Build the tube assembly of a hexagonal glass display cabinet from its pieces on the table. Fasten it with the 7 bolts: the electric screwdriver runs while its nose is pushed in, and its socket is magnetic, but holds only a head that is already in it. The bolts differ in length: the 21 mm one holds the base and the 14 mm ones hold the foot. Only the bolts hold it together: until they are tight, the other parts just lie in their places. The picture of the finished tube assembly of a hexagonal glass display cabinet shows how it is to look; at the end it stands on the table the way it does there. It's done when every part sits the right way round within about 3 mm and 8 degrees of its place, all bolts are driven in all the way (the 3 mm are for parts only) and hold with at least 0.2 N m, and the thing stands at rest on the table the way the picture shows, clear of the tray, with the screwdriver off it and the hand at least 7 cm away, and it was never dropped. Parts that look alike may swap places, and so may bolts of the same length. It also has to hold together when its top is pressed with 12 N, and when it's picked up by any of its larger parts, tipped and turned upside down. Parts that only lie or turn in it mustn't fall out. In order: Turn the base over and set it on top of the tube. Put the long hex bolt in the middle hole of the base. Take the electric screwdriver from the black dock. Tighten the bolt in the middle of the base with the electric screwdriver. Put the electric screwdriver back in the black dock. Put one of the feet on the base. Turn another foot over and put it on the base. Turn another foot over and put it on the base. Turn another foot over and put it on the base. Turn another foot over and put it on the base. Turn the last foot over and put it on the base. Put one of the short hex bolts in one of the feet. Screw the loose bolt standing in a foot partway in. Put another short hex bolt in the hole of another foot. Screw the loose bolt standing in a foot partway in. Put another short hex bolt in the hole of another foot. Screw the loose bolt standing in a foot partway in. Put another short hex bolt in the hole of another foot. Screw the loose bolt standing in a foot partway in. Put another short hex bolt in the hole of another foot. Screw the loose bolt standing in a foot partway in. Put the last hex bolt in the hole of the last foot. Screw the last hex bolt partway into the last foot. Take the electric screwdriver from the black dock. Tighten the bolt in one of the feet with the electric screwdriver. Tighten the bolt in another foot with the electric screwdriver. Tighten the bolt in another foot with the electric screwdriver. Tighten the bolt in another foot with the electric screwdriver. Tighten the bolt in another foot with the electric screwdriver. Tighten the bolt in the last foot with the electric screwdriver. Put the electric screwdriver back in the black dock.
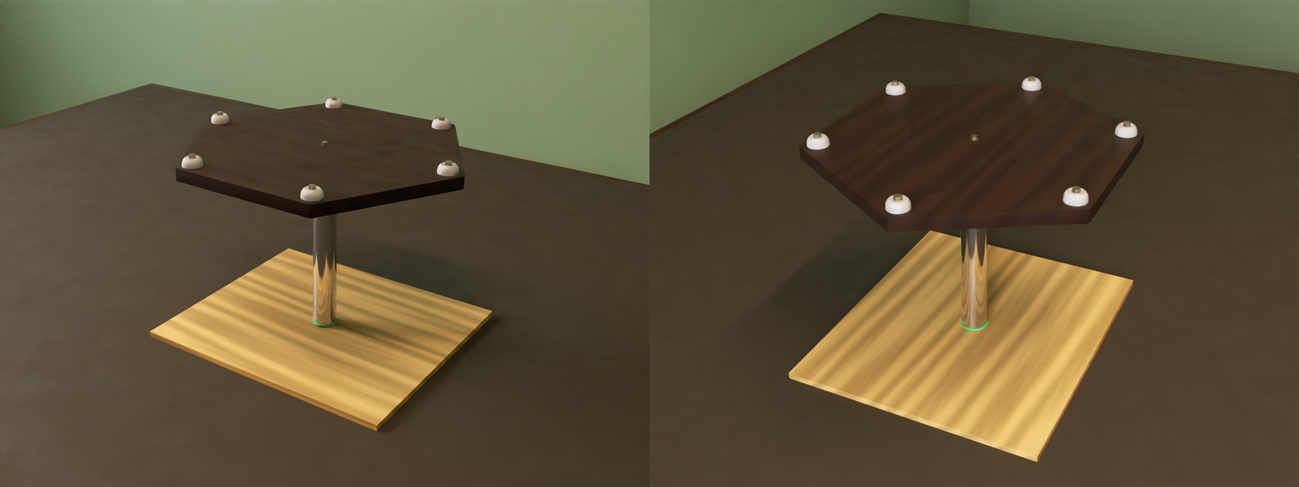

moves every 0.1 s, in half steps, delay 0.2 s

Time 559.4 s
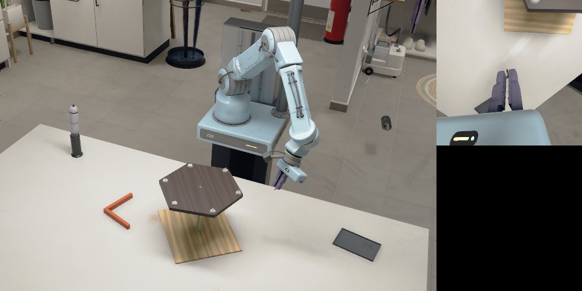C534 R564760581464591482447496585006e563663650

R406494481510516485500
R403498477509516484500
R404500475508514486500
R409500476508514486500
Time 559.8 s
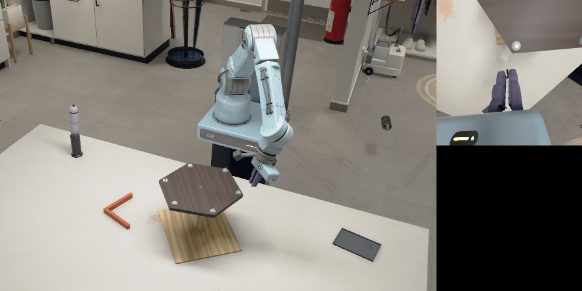C534 R543758578473596493457495590006e547661648

R407502475508516486500
R404502475506516485500
R406500476506516485500
R406500476506516485500
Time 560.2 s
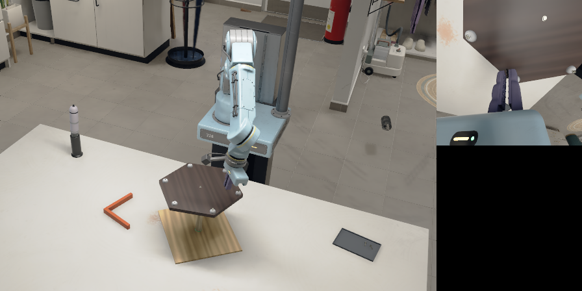C534 R523758573483598500467494594006e532665643

R404502475506514485500
R406502476506514485500
R412502477504516484500
R418504479503514486500
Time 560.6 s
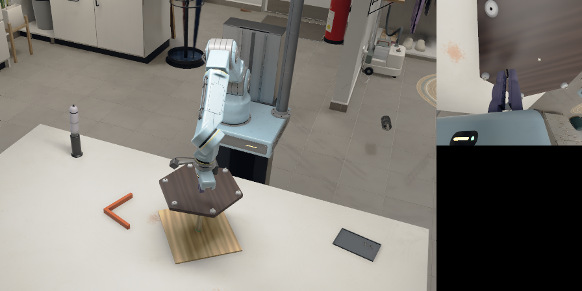C534 R502758568495600506477493597006e516672639

R434510483503510490500
R457514488501508494500
R476514494502504496500
R489508499
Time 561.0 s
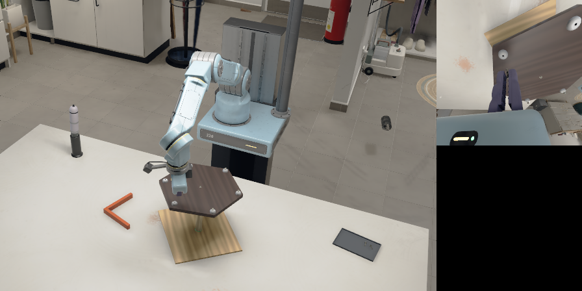C534 R486759564505600508485492599006e504682635

R498504499500500500500
hold
hold
hold
hold
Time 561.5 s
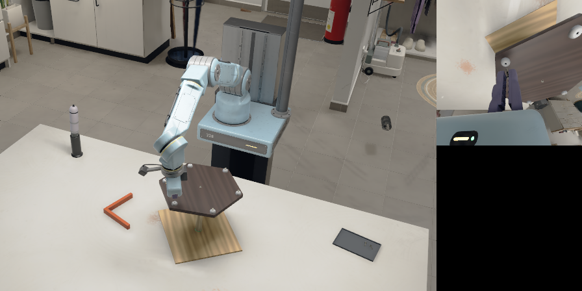C534 R484761563506599509487492599006e502686634

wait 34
R500502500
hold
R500506500
R498508499
R498508499
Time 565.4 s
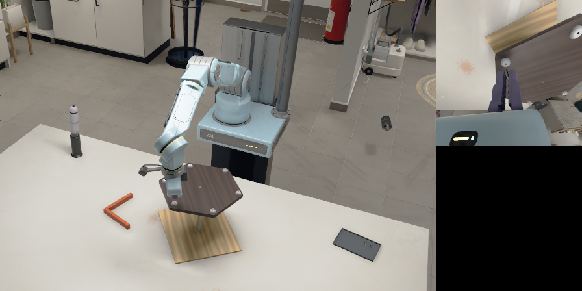C534 R484761563506599509487492599006e502686634

R498508499
R500508500502500501500
R501508498
R501506498
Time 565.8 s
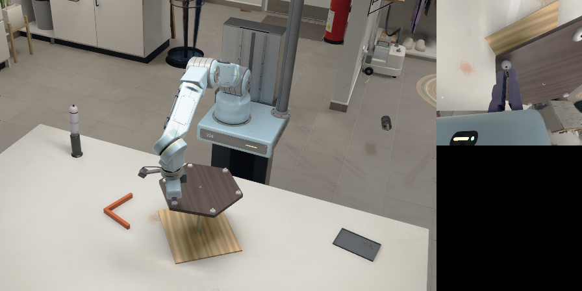C534 R484763563506599509487492599006e502687633

R500506500
R500506500
R500506500
R500506500
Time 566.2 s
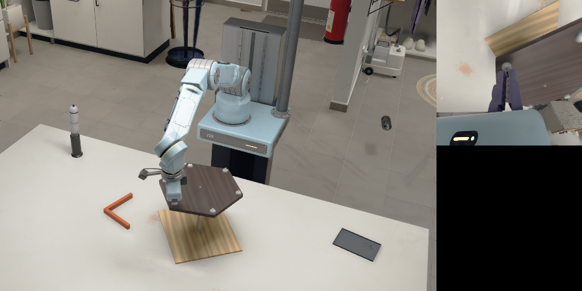C534 R484764563505599510486491599006e502688633

R500506500
R500500500
hold
hold
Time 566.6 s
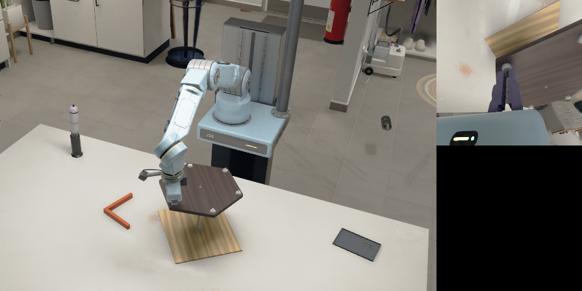C534 R484765563506599510487491599006e502688633

hold
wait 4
R500500500501500489500
R498500499503500477500
R496502500505502469500
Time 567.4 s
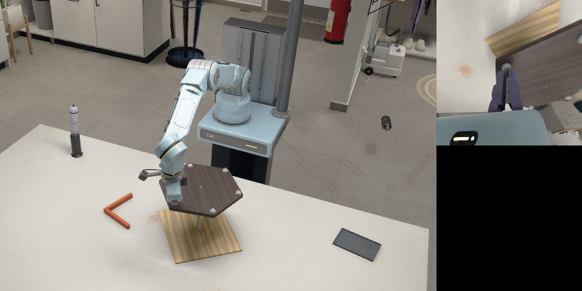C534 R484765563506599510486491599006e502688633

R497502501506502467500
R498502499507500465500
R498502499507500465500
R497504501504500475500
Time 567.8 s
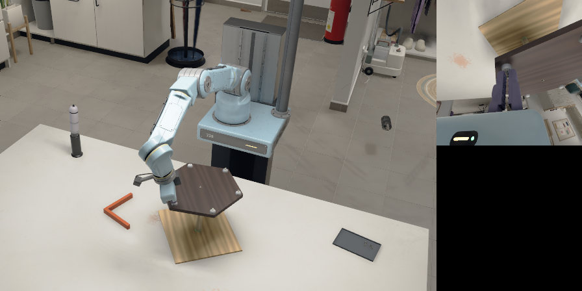C534 R484765563529595513485491598006e495696632

R500504500
R500504500
R500506500
R500506500
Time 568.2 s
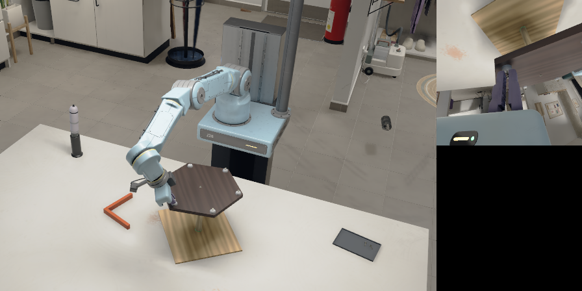C534 R483766563542589516483491598006e490706630

R500502500
hold
hold
hold
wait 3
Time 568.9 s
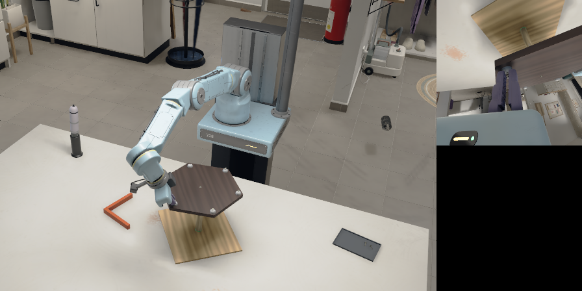C534 R483766563542589516483491598006e490707630

R500502500500500500507
hold
R500500500500500500514
R500500500500500500512
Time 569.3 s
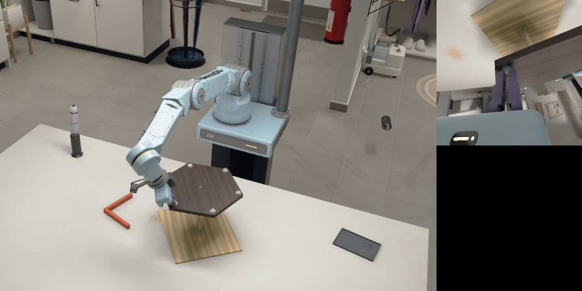C534 R483766563542589516483491598006e490707630

hold
R501498503496500512500
R502496505490498527500
R502492508485498535500
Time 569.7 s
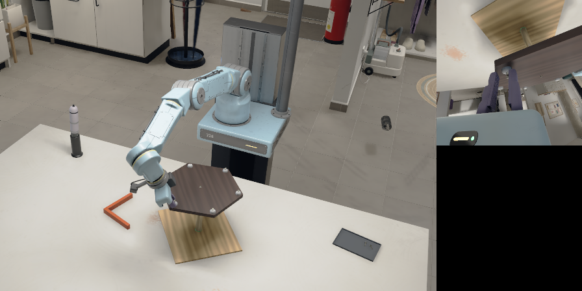C534 R483767563541590515483491598018e490707630

R502496505484498537500
R501500503484498539500
R504502502484498539500
R502502501487488527500
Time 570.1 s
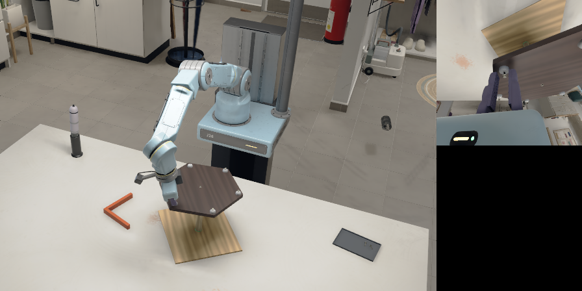C534 R484766564517598507484496599018e495690634

R499500497493474512500
R495500497498456504500
R494500499500438500500
R496500498500440500500
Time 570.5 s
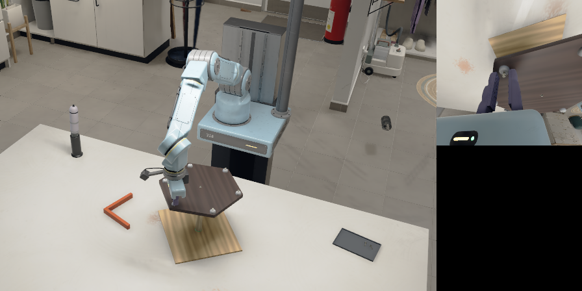C534 R484766564500600500471500596018e501682636

R496502498500452500500
R498500499500470500500
R498500499500488500500
hold
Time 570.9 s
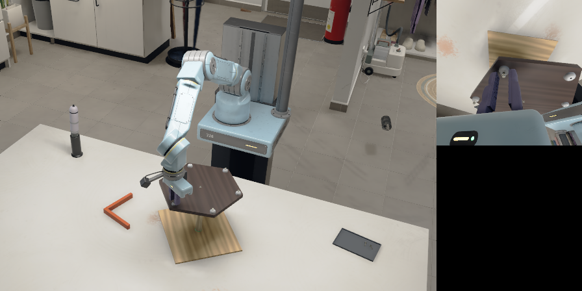C534 R483766564500600500436500577018e498682637

hold
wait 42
R503500499
R504500497
R506500494
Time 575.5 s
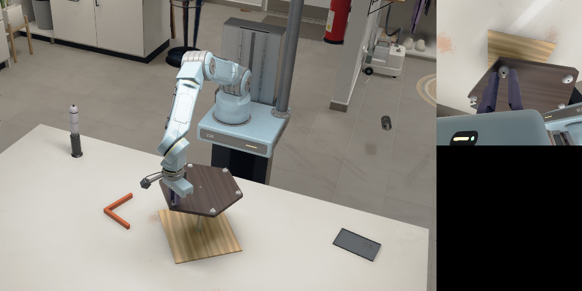C534 R483766564500600500434500575018e498683637

R506500494
hold
hold
R500498500500500500482
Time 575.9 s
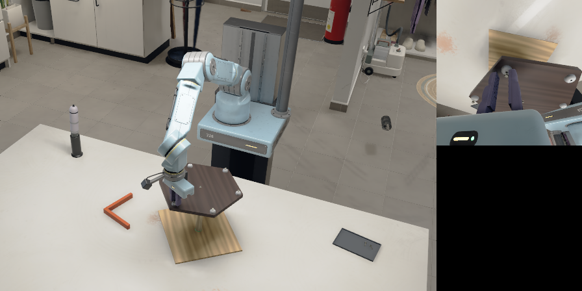C534 R484766563500600500434500575018e498683637

hold
hold
hold
hold
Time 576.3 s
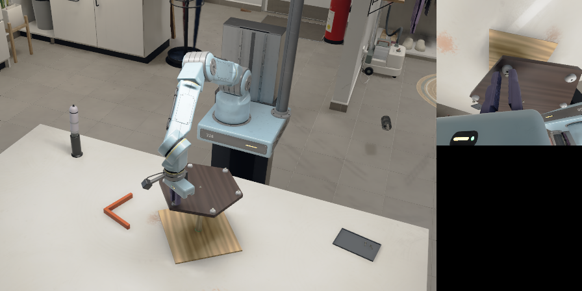C534 R484766563500600500434500575007e498683637

hold
hold
hold
hold
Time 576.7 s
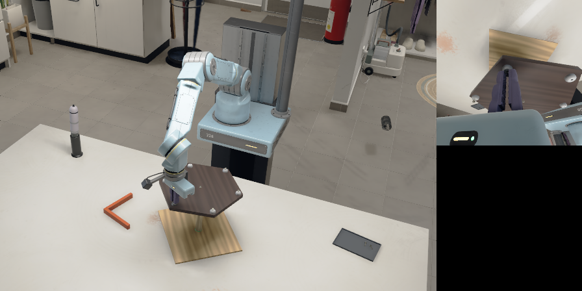C534 R484766563500600500434500575006e498683637

hold
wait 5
R499500497
R497500494
R495500493
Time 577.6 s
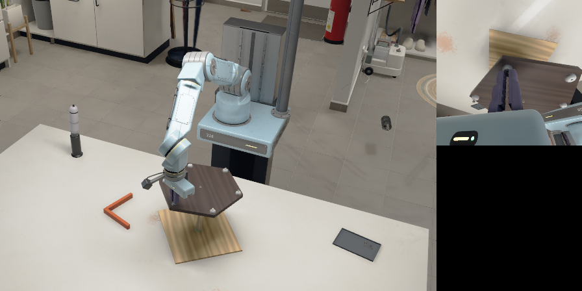C534 R484766563500600500434500575006e498683637

R496500495
R497502496
R498504499
R498506499
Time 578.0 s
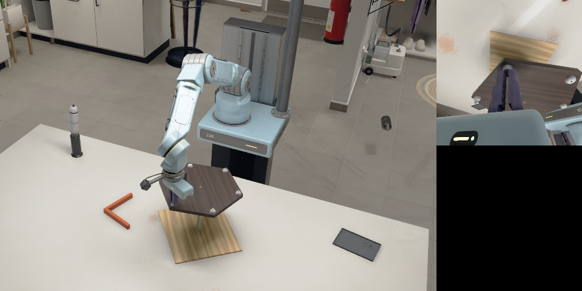C534 R483766561500600500434500575006e498685636

R499504497
hold
R502504496
R503504499
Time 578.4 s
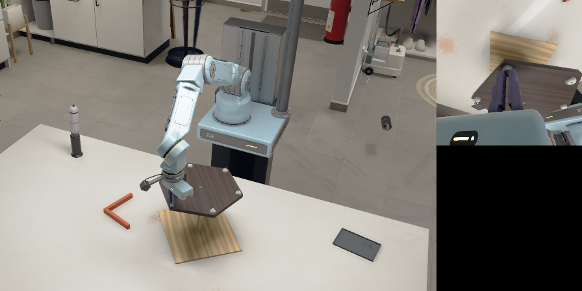C534 R483766561500600500434500575006e498685636

R504504502
R501504503
R499504502
R500504500
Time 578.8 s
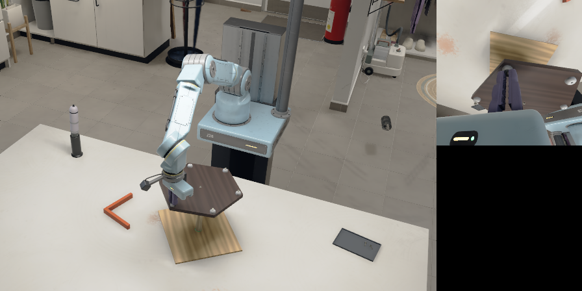C534 R483766561500600499434500575006e498685636

hold
hold
hold
hold
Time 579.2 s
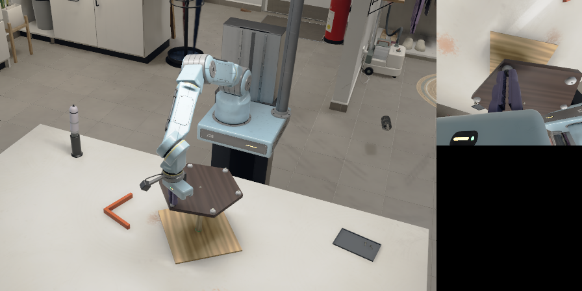C534 R483766561500600499434500575006e498685636

hold
hold
hold
hold
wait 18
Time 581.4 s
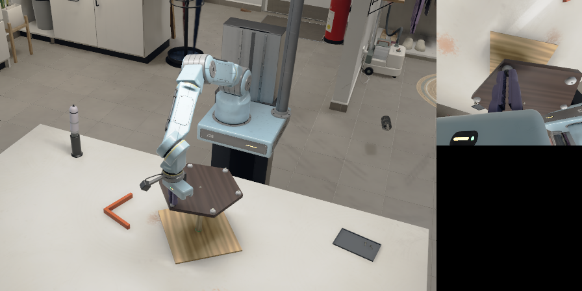C534 R483766561500600499434500575006e498685636

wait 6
R502504501500516500500
R502504501500540500500
R502504501502568501500
R502504501503590499500
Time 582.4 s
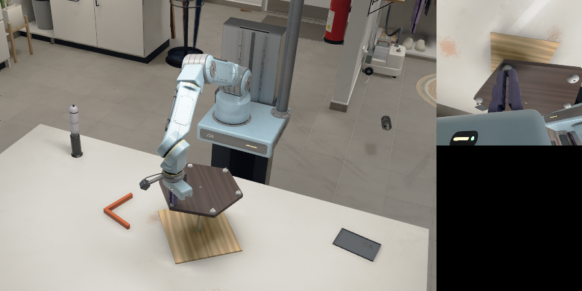C534 R483766561500600499441501581006e498685636

R502504501500602500500
R504504500500606500500
R503504499500604500500
R503504499500604500500
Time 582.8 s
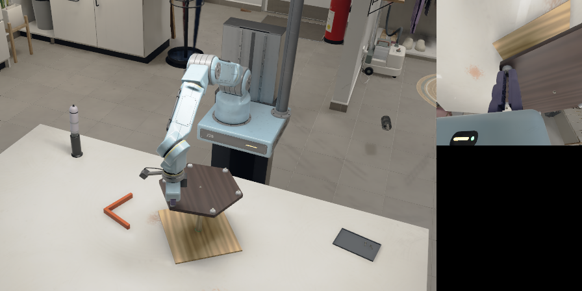C534 R483766562500600500504500600006e502684634

R504504497502606501500e536504488
R504504497502604501500
R502504496502604501500
R502504496500604500500
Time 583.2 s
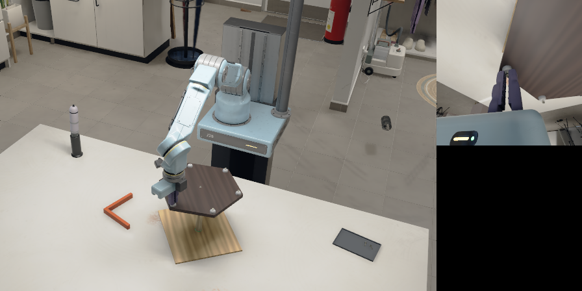C534 R484766561500600500573500569006e508684633

R502504496500604500500
R500504496500606500500
R500504496500604500500
R499504497500604500500
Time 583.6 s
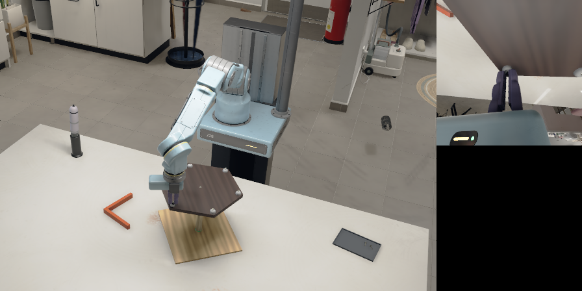C534 R484766561500600500600500497006e514685630

R497504496500606500500
R497504496500606500500e530520487
R497504496500604500500
R496504498500604500500
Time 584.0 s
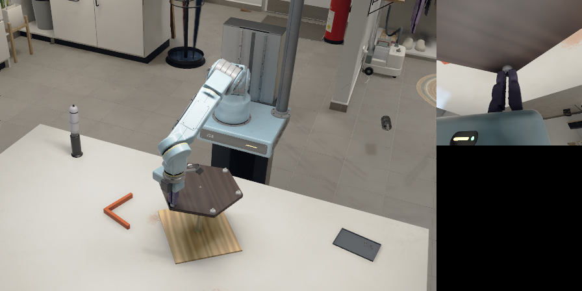C534 R484766560500600500569499428006e519687628

R496504498500602500500
R496504498500606500500
R496504500500604500500
R496504500500604500500
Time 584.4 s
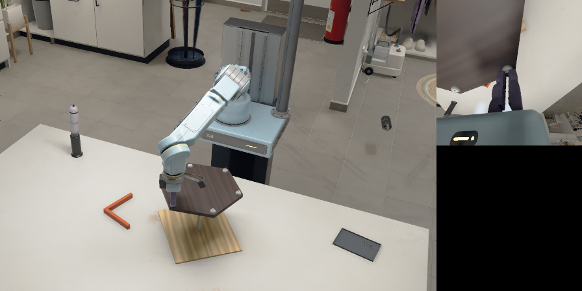C534 R484766560500600500499500400006e525691626

R497504501500604500500
R497504501500606500500e529526488
R496504503500606500500
R498504504499604502500
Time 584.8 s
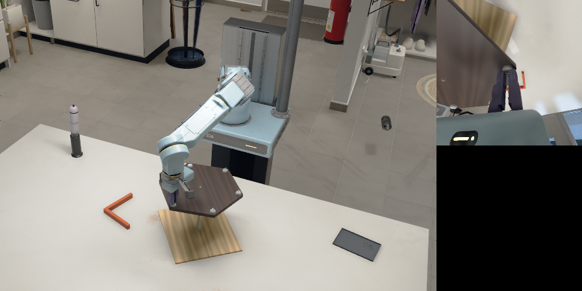C534 R483766560501600500429500430006e529695624

R499504502499606502500
R499504502500604500500
R499504502500606500500
R501504503499606502500
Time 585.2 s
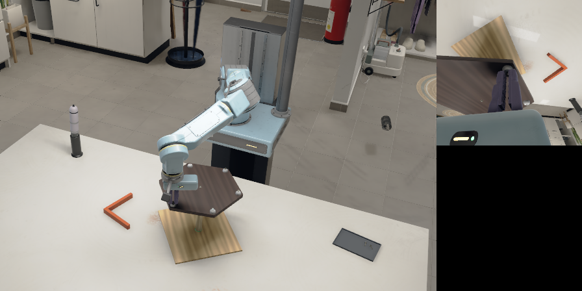C534 R483766561500600500400500500006e535700622

R501504503499604502500
R502504501500604500500e520538493
R502504501500586500500
R502504501500566500500
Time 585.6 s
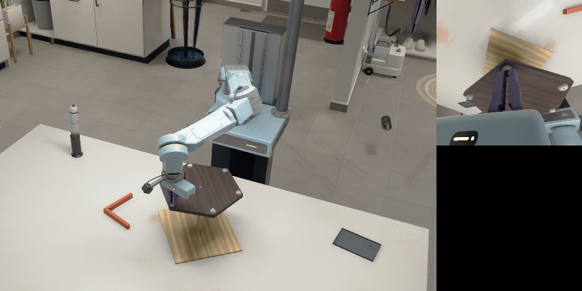C534 R483767561500600500429500570006e538706620

R502504501500538500500
R500504500500514500500
hold
hold
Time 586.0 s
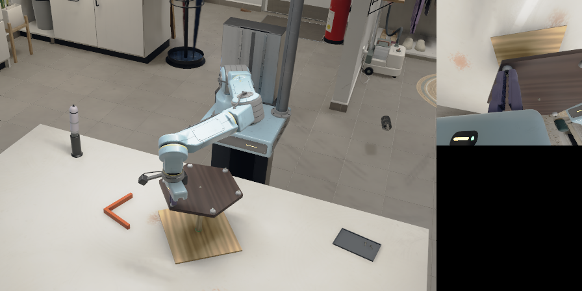C534 R483767561500600500462500593006e541711619

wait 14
R500500500
R500496500
hold
hold
hold
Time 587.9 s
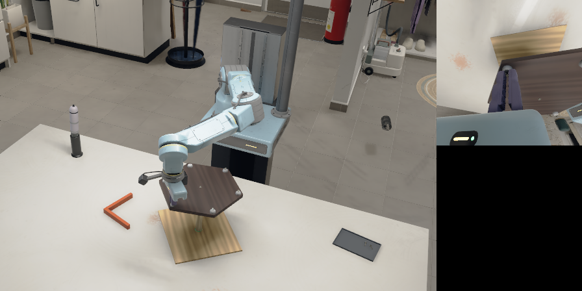C534 R483766561500600500463500593006e541711619

hold
hold
hold
hold
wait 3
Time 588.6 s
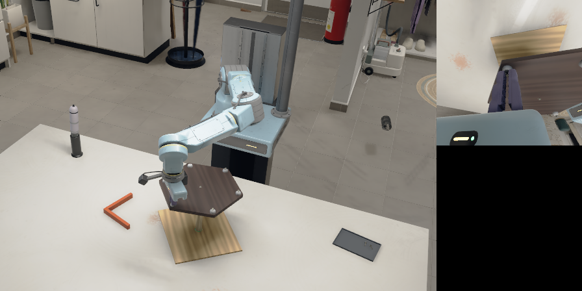C534 R483766561500600500463500593006e541711619

R500496500
hold
hold
hold
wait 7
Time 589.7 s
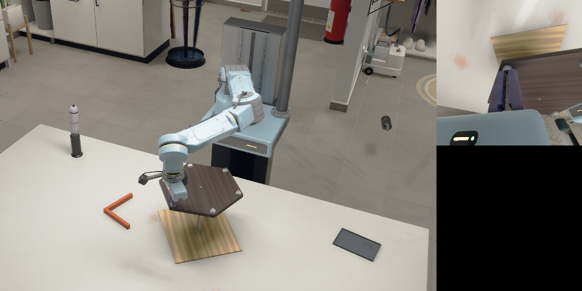C534 R483766561500600500463500593006e541711619

R500498500
R500500500500502500514
R500502500500502500512
hold
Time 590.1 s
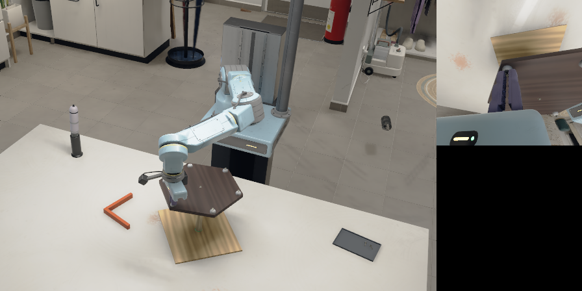C534 R483766561500600500463500593006e541711619

hold
hold
R499500502
R499498506
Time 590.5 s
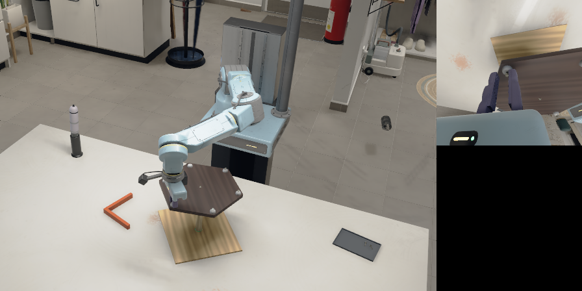C534 R483767561500600500463500593018e541711619

R499498506
hold
hold
hold
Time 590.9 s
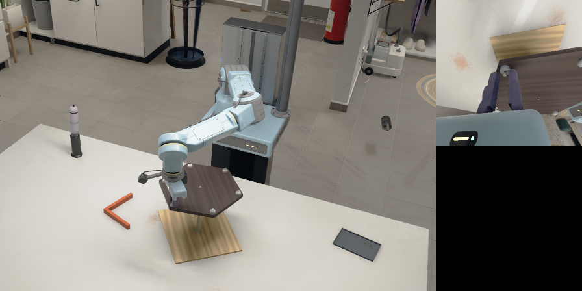C534 R483766562500600500463500593018e541710619

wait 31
R500494500
R500486500500498500494
R504478502502494501500
R512476504504488502500
R527478510507474504500
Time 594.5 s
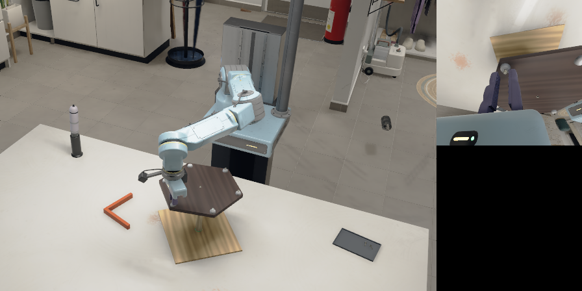C534 R483764562500600500462500593011e541709619

R538484514509462505500
R548490517512452507500
R553496520515446506500
R555498521515444506500
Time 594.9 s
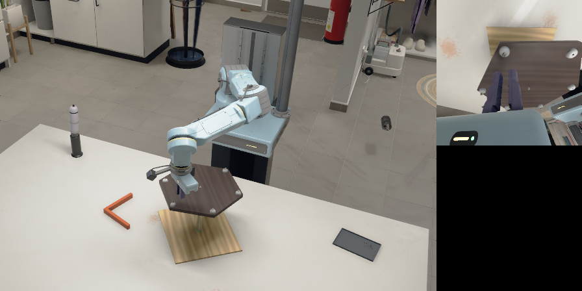C534 R489760565497600505443494582012e546705621

R555498521516442504500
R553500520516444504500
R554500518518444505500
R554500518519444503500
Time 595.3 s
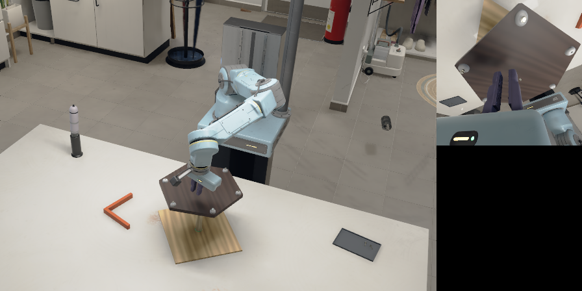C534 R501760569489599513415484550012e557700625

R550500516517444502500
R546498516517444502500
R548498517519444503500
R549498515520444504500e540492522
